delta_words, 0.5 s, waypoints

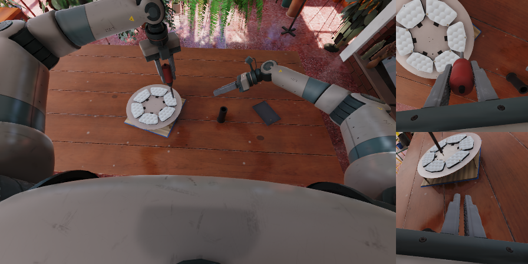R 98 589 512, -86 52 -3, 25 46 85, 9. L -129 457 481, 0 100 1, 89 -1 45, 36. Base. Camera 712, 0 90 43, 100 0 0

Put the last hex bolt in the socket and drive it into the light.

R right 129 down 5 near 48 tipnear 26 cw 25 tipright 24 open 1 L left 106 down 9 near 90 tipnear 1 close 36 B500500500
